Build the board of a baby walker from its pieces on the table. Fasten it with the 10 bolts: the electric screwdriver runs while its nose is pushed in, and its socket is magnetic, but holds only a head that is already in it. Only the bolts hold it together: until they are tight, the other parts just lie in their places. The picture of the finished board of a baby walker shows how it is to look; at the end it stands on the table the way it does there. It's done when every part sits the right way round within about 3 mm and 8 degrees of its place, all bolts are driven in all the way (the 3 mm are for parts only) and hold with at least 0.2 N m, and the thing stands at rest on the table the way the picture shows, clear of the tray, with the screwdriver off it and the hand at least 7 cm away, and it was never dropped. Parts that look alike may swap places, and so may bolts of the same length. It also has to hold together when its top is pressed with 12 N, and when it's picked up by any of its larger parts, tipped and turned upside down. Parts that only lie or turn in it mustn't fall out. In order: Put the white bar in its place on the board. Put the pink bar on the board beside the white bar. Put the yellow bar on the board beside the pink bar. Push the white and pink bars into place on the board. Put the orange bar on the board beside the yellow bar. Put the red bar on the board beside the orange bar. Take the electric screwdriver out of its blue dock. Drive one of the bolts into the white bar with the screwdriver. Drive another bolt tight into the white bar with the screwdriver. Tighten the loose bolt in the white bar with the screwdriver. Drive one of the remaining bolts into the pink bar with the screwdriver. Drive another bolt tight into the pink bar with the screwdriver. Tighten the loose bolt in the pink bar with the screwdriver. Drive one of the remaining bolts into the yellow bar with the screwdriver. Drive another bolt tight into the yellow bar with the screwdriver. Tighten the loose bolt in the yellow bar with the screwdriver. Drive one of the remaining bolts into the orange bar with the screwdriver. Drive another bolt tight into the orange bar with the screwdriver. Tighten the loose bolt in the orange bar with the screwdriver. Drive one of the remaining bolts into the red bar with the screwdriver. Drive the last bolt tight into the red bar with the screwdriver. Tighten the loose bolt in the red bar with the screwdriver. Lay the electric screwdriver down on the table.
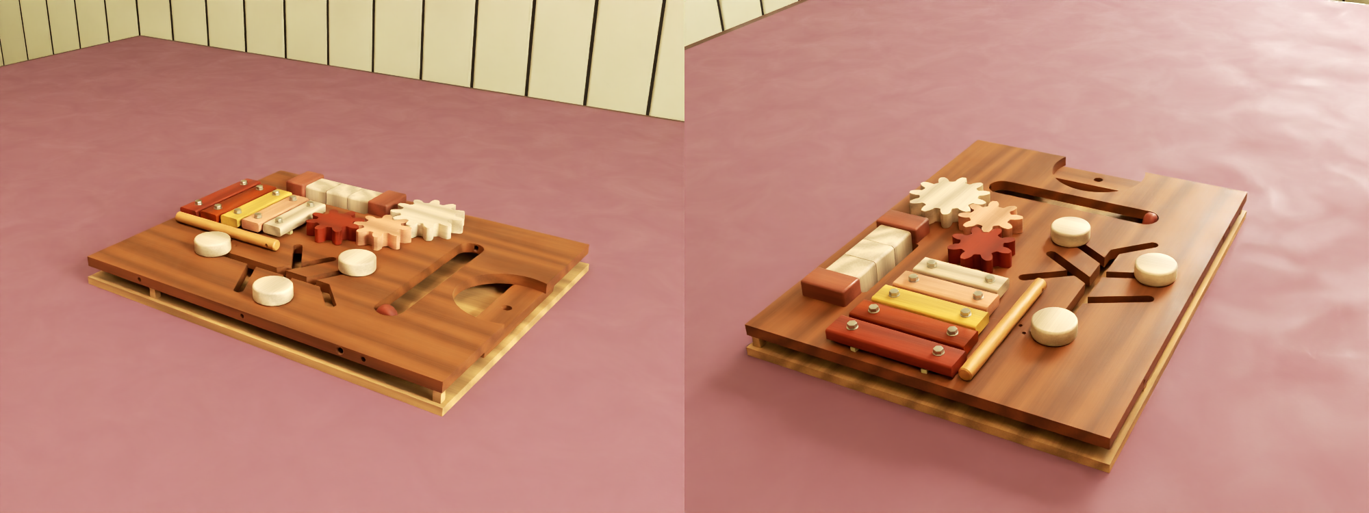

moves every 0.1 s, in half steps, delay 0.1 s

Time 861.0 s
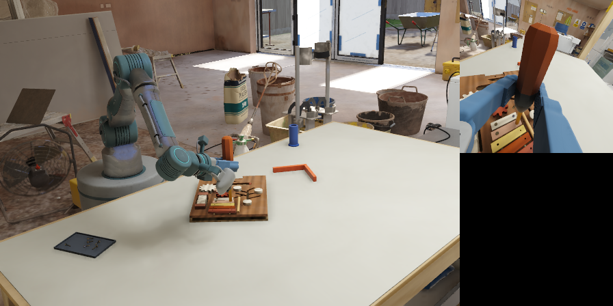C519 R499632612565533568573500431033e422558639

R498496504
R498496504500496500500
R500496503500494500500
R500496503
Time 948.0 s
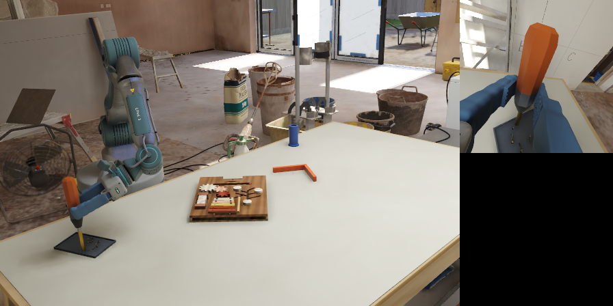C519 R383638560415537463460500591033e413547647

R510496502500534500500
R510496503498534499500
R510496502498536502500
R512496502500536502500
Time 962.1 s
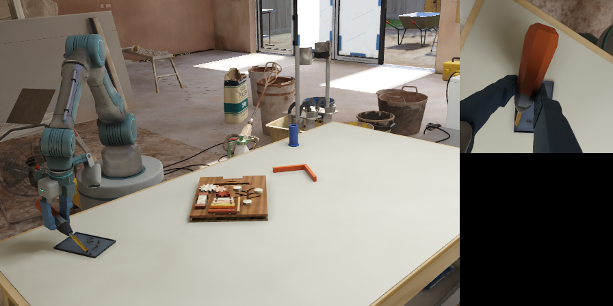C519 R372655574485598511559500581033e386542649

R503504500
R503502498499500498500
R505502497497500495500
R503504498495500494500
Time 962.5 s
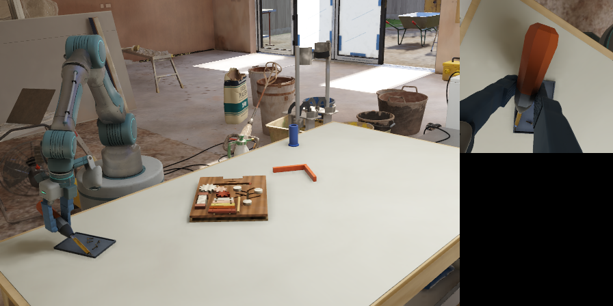C519 R373657574487599510558500581033e386543648

R502504499494500495500
R503504500494500495500
R501512502492502489500
R496522505487502482500
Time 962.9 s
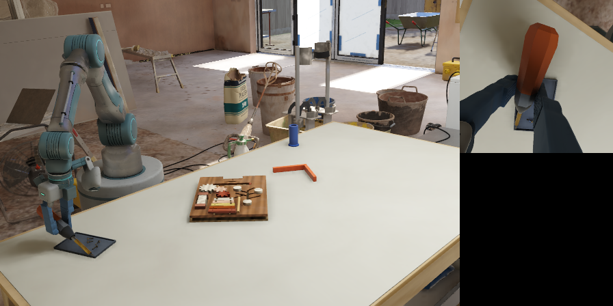C519 R374659573492600506558500582033e385542649

R493524505483502480500
R495522503486502483500
R497514502490502490500
R500504503495502496500
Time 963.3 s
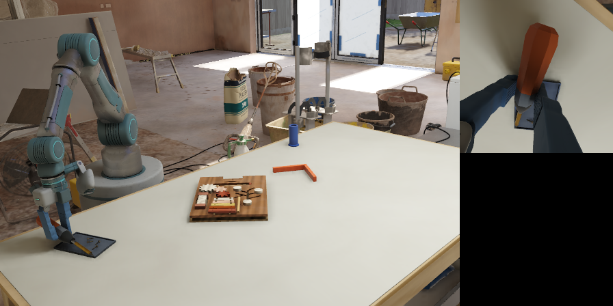C519 R373665574508599494557500582033e379541651

R501498502
hold
R500496500
hold
R500498500
R503500500
hold
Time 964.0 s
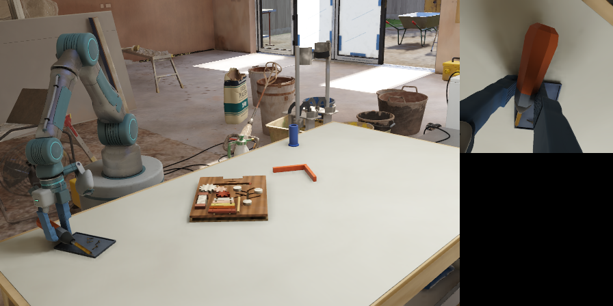C519 R373665574509599494557500582033e379541651

R504500499
hold
R504498499
R504498499
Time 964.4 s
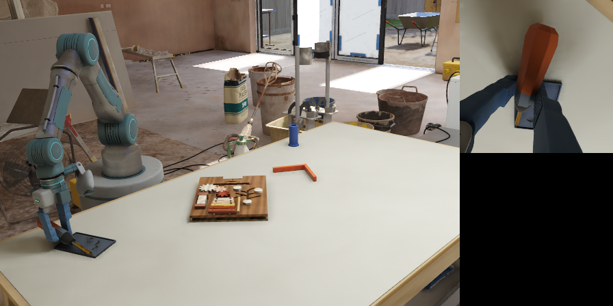C519 R373666574509599493558500582033e379541651

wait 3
R500496500
hold
R498494501
hold
hold
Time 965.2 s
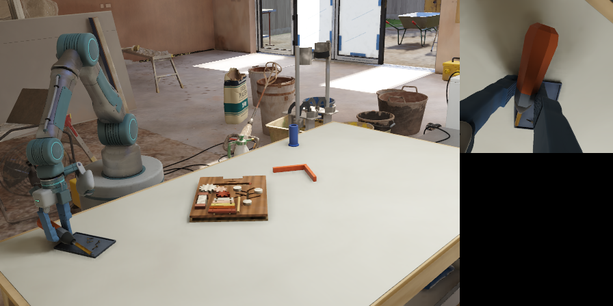C519 R373665574509599494557500582033e379541651

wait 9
R500494500
R500486503502502503500
R501476504505502507500
R502464506505502511500
R502458506507500513500
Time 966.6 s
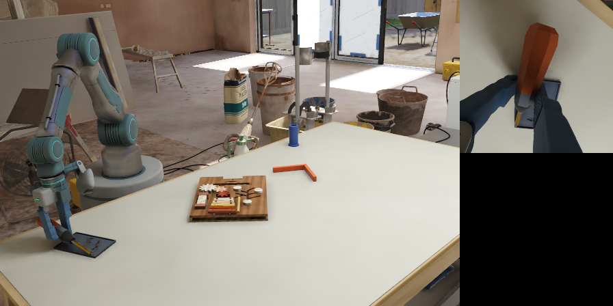C519 R373664574507600496558499581033e380541651

R501456504508500511500
R503460500508500511500
R501472502506500508500
hold
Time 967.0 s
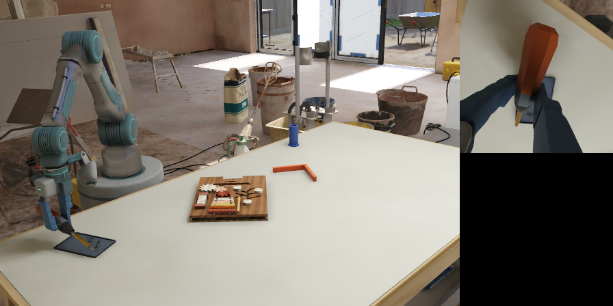C519 R374656574498600502558500581033e383539653

hold
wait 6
R501494502
hold
hold
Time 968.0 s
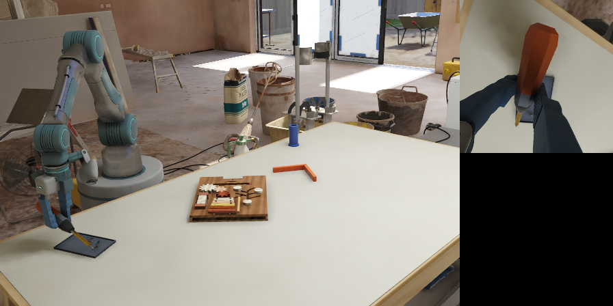C519 R374655574497600503558500581033e383539653

hold
hold
hold
hold
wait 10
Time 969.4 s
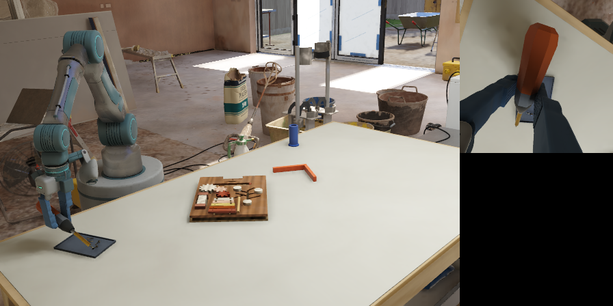C519 R374655574497600503558500581033e383539653

hold
hold
hold
hold
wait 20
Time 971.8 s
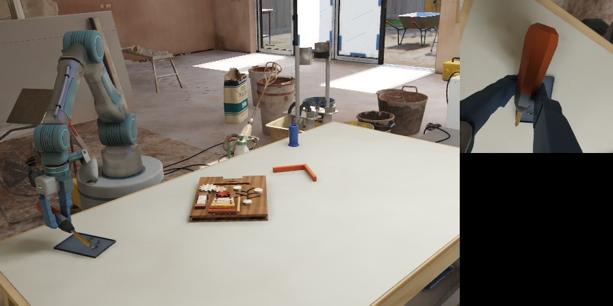C519 R374655574497600503558500581033e383539653

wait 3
R502476503499496506500
R507450503501492512500
R526430509501486519500
R545428518502482525500
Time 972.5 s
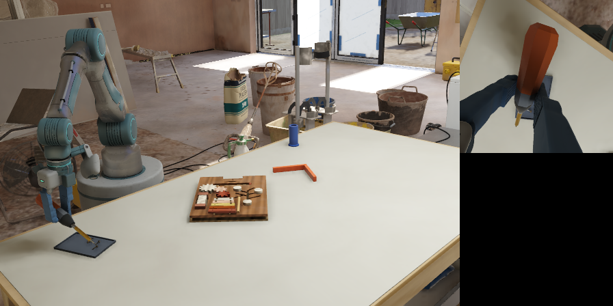C519 R376647575489599503553503585033e387537657

R565436526502478529500
R573448529503476530500
R575460531504478531500
R576466531504478531500
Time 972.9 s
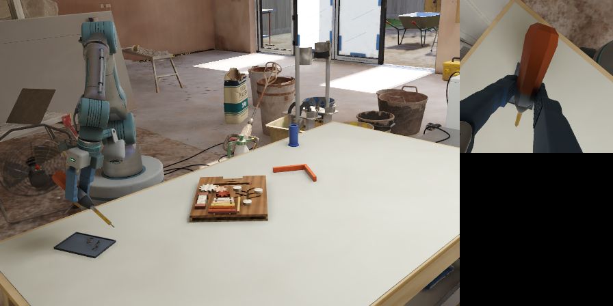C519 R389637580469595501539511591033e394534663

R583470533504478528500
R586470533503478529500
R587470532502478531500
R591474533503478530500
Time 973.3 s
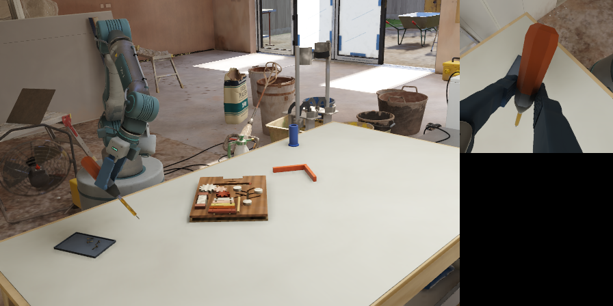C519 R409630587446584496518516597033e408534667

R593476532503478530500
R593476534504478530500
R596476535505478530500
R596480537504478530500
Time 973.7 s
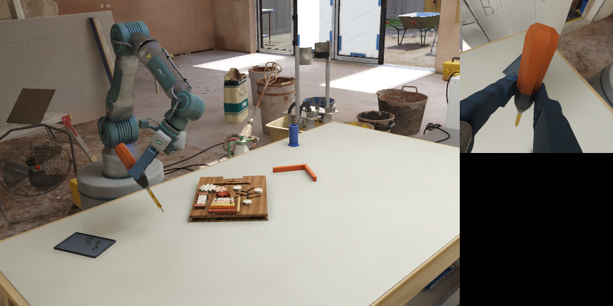C519 R427626593432572488500516599033e418536668

R598482537502478530500
R599484538503478530500
R597486538504480528500
R596486537502480529500
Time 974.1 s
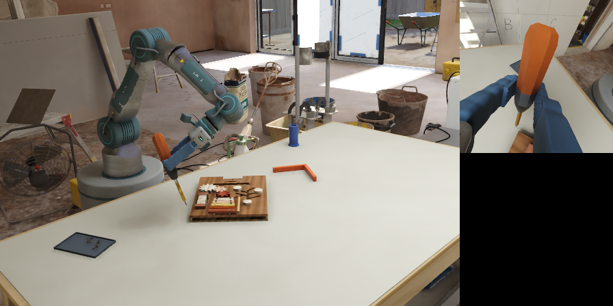C519 R451623602419554476478510597033e437544670

R597486537503478529500
R596490538504480529500
R581500531502482523500
R560510522500486519500
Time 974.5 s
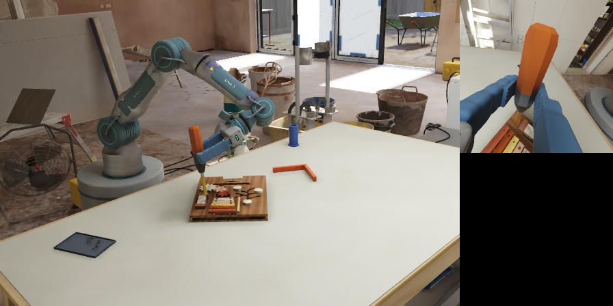C519 R469621609414539466464503593033e449551672

R530510512500492511500
R510508502
R496504498
R495502498
